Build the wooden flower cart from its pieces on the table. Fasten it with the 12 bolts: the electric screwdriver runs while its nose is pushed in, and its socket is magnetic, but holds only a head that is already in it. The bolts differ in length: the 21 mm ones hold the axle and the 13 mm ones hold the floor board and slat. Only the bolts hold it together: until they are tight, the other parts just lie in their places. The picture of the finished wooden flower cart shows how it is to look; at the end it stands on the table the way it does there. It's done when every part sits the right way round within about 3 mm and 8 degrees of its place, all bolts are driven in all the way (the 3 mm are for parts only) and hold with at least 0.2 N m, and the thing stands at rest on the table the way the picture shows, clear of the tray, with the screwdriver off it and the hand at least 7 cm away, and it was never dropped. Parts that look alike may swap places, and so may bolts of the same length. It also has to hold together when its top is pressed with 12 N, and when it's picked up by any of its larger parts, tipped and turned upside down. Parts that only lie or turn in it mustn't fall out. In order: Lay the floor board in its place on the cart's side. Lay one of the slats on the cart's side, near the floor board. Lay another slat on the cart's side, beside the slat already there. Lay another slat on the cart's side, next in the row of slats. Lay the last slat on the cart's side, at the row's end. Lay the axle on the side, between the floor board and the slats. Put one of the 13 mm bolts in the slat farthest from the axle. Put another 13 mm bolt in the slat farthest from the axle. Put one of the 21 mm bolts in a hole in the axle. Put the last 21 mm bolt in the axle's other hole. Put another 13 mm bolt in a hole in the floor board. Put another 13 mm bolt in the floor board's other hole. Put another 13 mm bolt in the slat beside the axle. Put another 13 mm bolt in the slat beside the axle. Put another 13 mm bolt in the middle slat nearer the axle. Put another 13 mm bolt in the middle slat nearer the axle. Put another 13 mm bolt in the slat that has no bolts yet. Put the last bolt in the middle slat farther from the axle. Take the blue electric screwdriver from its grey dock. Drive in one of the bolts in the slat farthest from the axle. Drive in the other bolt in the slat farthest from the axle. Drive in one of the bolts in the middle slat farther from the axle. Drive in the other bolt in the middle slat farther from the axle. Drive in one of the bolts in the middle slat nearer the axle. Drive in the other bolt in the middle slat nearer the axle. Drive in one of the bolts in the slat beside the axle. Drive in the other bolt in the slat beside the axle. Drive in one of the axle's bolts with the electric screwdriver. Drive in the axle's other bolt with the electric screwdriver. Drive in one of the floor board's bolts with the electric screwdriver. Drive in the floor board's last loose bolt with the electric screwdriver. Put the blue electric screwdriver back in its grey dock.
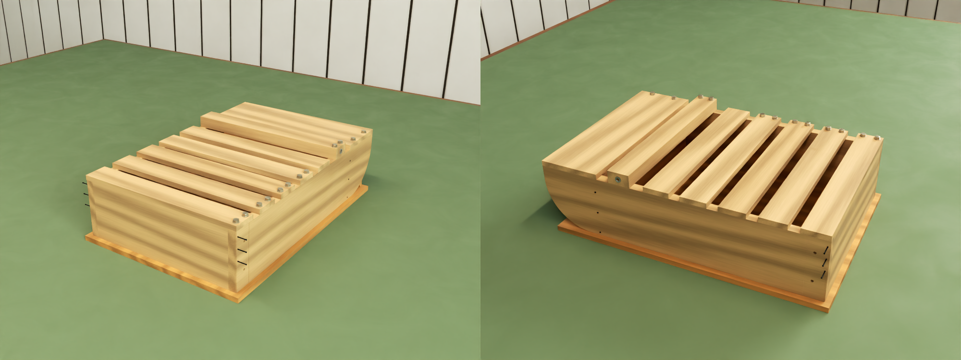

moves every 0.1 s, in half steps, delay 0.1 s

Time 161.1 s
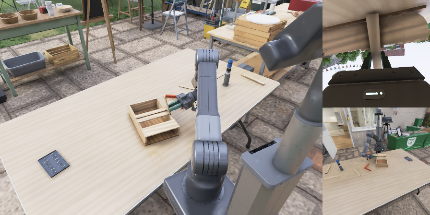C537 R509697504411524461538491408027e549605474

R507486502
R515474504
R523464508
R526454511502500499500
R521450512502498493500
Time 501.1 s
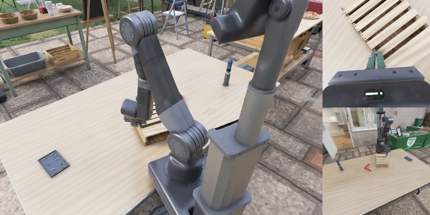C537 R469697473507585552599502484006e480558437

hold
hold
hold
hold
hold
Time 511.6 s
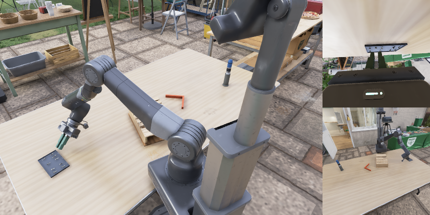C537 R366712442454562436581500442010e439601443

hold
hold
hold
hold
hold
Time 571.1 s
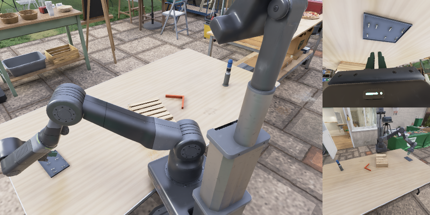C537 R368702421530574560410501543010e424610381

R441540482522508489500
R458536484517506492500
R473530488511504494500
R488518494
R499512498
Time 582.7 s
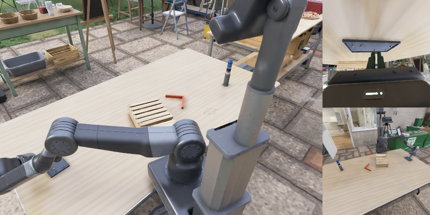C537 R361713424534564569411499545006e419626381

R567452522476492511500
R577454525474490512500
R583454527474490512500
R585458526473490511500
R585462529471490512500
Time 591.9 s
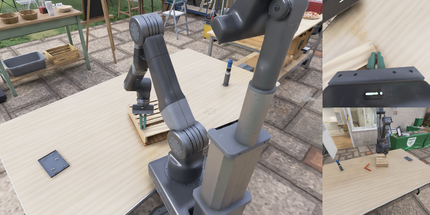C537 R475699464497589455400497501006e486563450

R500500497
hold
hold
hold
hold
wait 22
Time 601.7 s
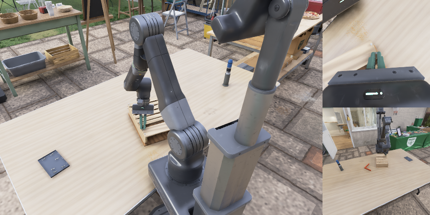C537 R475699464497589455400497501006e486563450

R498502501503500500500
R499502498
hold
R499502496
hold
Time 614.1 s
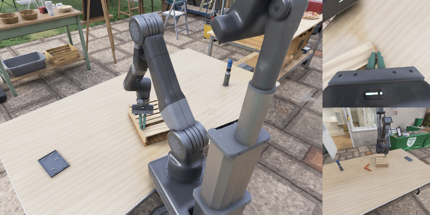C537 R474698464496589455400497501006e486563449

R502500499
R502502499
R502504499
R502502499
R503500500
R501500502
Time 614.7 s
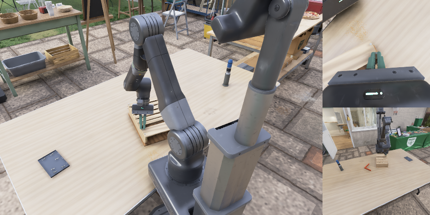C537 R474699464496589455400497501006e486563450

hold
R498502501
R497502500
hold
R498502497
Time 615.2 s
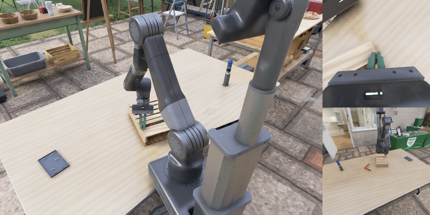C537 R474699464497589455400497501006e486563450

hold
R499502496
hold
R502500496
R503498498
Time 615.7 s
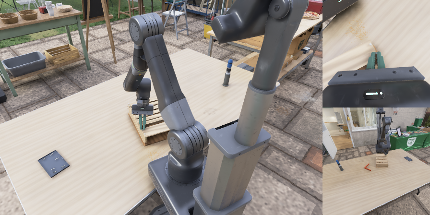C537 R474699463497589455400497501006e486563449

R504498499
R503500500
hold
R499498498
R500498497
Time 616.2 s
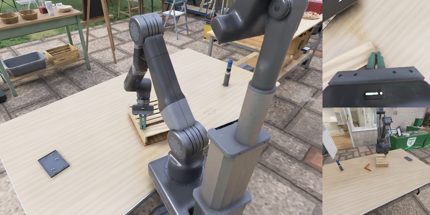C537 R474699464496589455400497501006e486563450

R502502499
R503504500
hold
R502500499
R502500499502500499500
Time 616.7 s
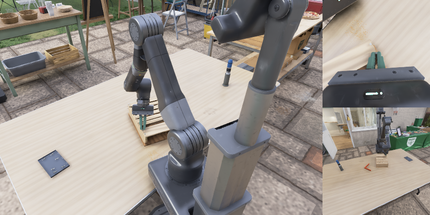C537 R474700464496589455400497501006e485563450

hold
hold
hold
hold
hold
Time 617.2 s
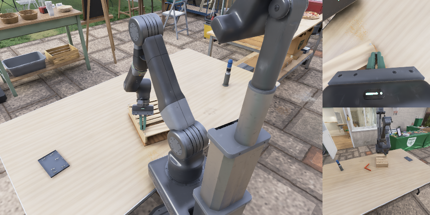C537 R474700464497590456400497501006e485563450

hold
hold
hold
hold
hold
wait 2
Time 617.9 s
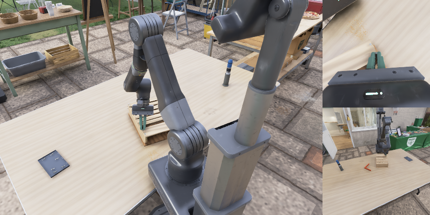C537 R474700464497590456400497501006e485563450

hold
hold
hold
hold
hold
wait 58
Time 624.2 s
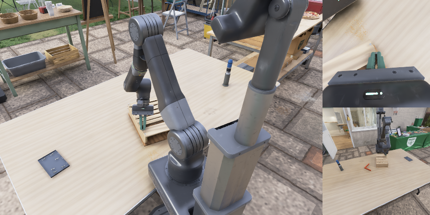C537 R474700464497590456400497501006e485563450

hold
hold
hold
hold
hold
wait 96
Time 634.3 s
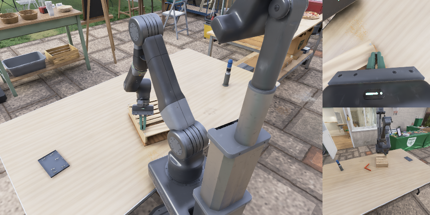C537 R474700464497590456400497501006e485563450

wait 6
R502498499500500500514
R502498499500500500504
hold
hold
hold
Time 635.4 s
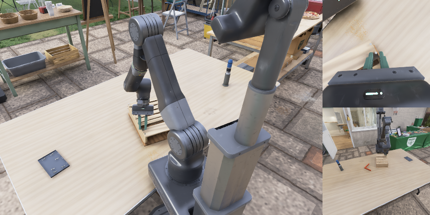C537 R474700464497590456400497501020e485563450

hold
R500498497
R502492499
R495484496503502500500
R485474494506504501500
R469470489510504500500
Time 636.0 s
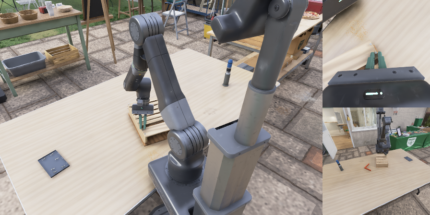C537 R473698463496590457400497502010e486561447

R450468487516508498500
R433472481522510499500
R418474472526512498500
R410480468529514495500
R406486466530516497500
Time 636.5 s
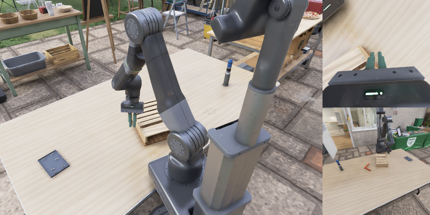C537 R457690458495597474401498510010e483554429

R406494468530516497500
R408498472529516495500
R408500474528516494500
R408500472530516493500
R410502470530514493500
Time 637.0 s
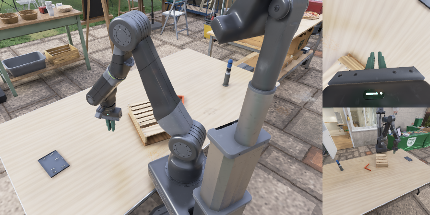C537 R434689451498600499403498522010e475554416

R415504471530514493500
R417506473528516491500
R415510471528516491500
R414512470527516489500
R415514471527514489500
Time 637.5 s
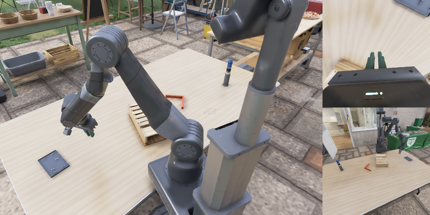C537 R408691442510595528407499536010e454566402

R415516471529514488500
R415520471528514487500
R417524473526514485500
R419528473526514485500
R422532474526514485500
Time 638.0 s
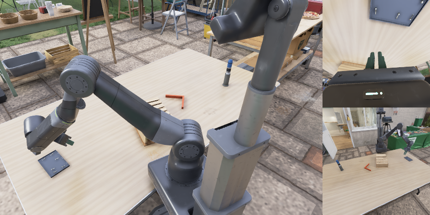C537 R387696434525585547412500547010e438583394

R423534471526514485500
R428536471524514485500
R436540475520512487500
R450538483516508488500
R463532488513506490500
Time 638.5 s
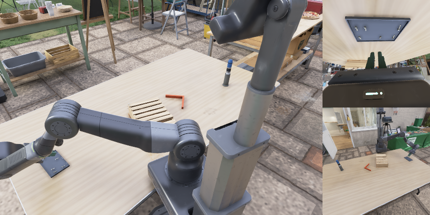C537 R365707426544567561419500559010e419626384

R477524492508504494500
R489516496
R499508498
hold
hold
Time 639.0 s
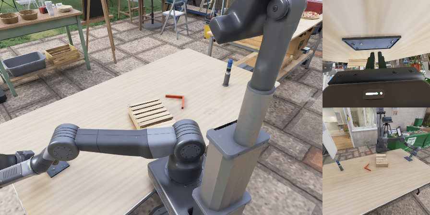C537 R361712424548562562421500561010e417639384

hold
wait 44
R504500502500502500500
R510508510
R515516516500502500500
R516518521
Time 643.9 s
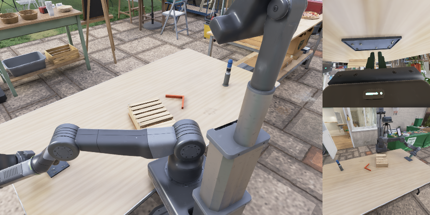C537 R361713425548562562421500561010e417639384

R516518521
R517518520
R515514516
R510510510
R506508505
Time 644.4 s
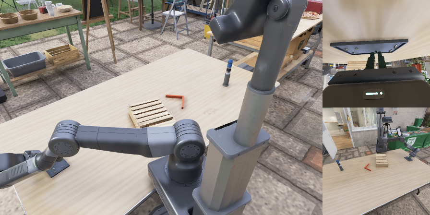C537 R365718431549562562421500562010e417637387

hold
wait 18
R503500500500500500490
hold
hold
hold
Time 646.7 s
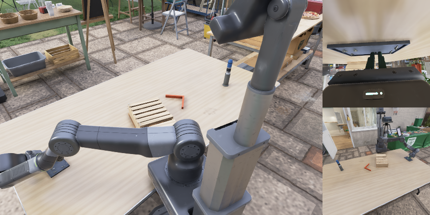C537 R365719431549562562421500562006e417638387

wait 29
R502496499
R503488500498500501500
R508476504497500502500
R517464510494498505500
R530452517489494508500
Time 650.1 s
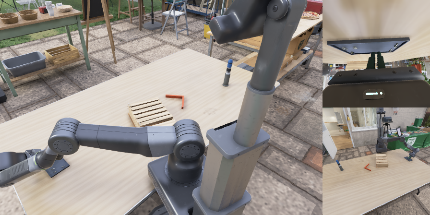C537 R366716432548563561421500561006e418630388

R542444526484490512500
R554442532479488516500
R565446536476486518500
R571450541473486518500
R574454544473486518500
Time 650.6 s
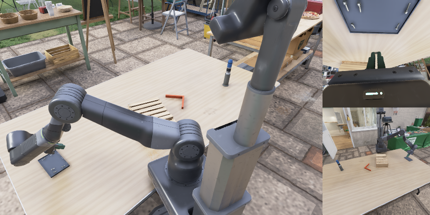C537 R377703439534577554416500554006e427600394

R576462548472486516500
R579468551472484516500
R579470551471484515500
R580472550471484515500
R582474548470484513500
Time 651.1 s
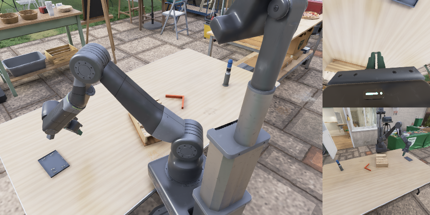C537 R399693454513593533408499540006e451570410

R586476548470484513500
R588480546470486513500
R589482548470484510500
R589488548469484509500
R589492545469484509500
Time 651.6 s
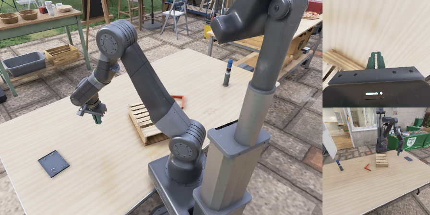C537 R420688466500600509404498528006e466560421

R589496548468484507500
R587498552468482507500
R586502550468482507500
R587506545468482504500
R583512540470484503500
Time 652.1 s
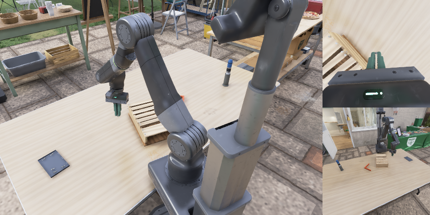C537 R443688480494598479401497514006e478561439

R576516538471486502500
R565520529474488502500
R548524521478488501500
R532524513488492501500
R518522507
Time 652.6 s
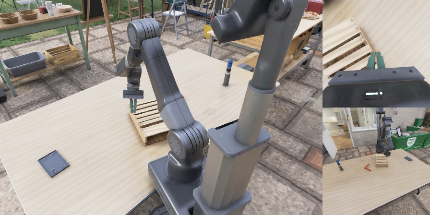C537 R461692489496589455400497502006e483570457

R510514503
R504508499
R502504499
hold
hold
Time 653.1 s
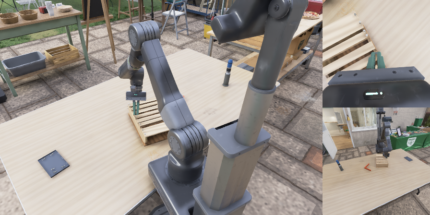C537 R463696490497588453400497501006e483573461

hold
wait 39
R499502498
R496506498
R497508500
R500508500
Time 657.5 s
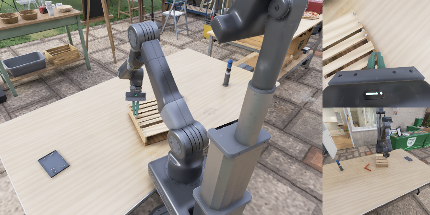C537 R462697490497588453400497501006e482573461

R500506500
hold
R500502497
R502502496
R502500496
R503500498
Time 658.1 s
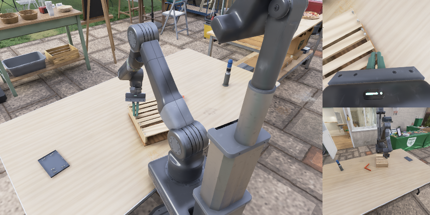C537 R462699490496588453400496501006e482574462

hold
R503500500
R500500500
hold
hold
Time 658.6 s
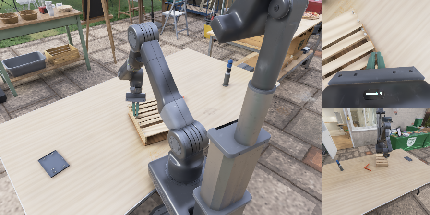C537 R462699490497588453400497501006e482574462

R497500500
hold
R499500496
R502502496
hold
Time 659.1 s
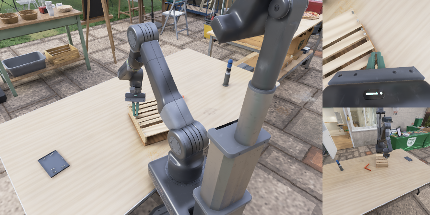C537 R462699491497588453400497501006e481574462

R502504499
R500504500
R502500499
hold
hold
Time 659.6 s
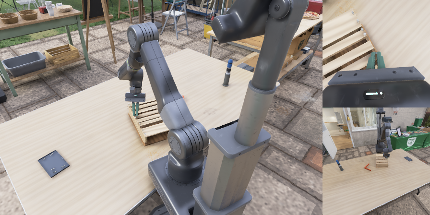C537 R462699490497588453400497501006e482574462

hold
hold
hold
hold
hold
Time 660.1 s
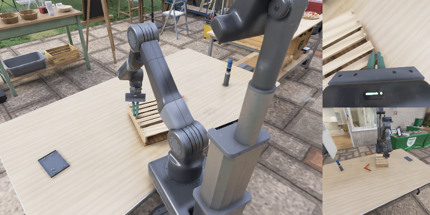C537 R462699490496588453400496501006e482574462

hold
hold
hold
hold
hold
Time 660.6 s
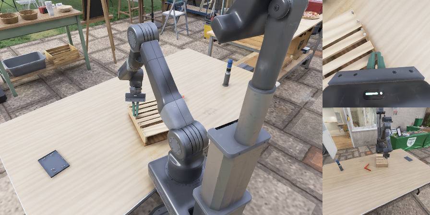C537 R462699490496588453400496501006e482574462

hold
hold
hold
hold
hold
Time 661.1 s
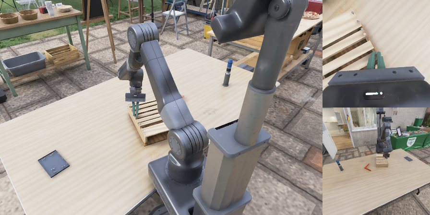C537 R462699490496588453400496501006e482574462

hold
hold
hold
hold
hold
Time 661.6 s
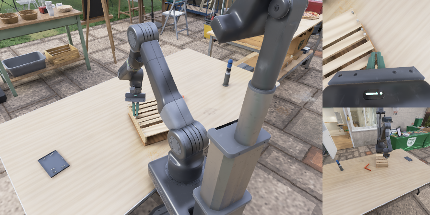C537 R462699490496588453400496501006e482574462

hold
hold
hold
hold
hold
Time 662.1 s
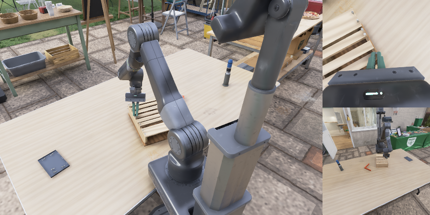C537 R462699490496588453400496501006e482574462

hold
hold
R502502496
R502500496
R502498496
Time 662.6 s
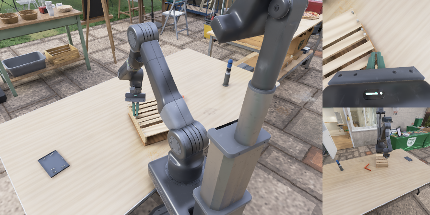C537 R462699490496588453400496501006e482574462

hold
R502498499
hold
R503500500
R504502499
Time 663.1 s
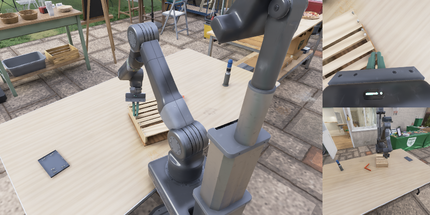C537 R462698490497588453400497501006e482574461

hold
R503500500
R501502502
hold
R500502503
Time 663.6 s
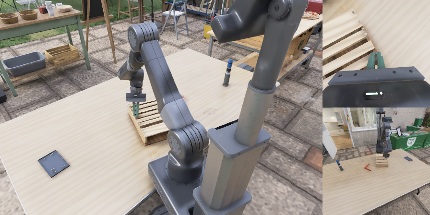C537 R463699490497588453400496501006e482574462

R498502501
R497502500
R498502497
R496504495
R498504494
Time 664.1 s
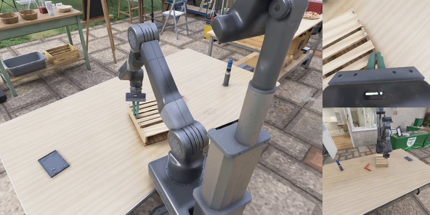C537 R463699491497588453400497501006e482575462

R502498499500500500500
R502498499
hold
hold
hold
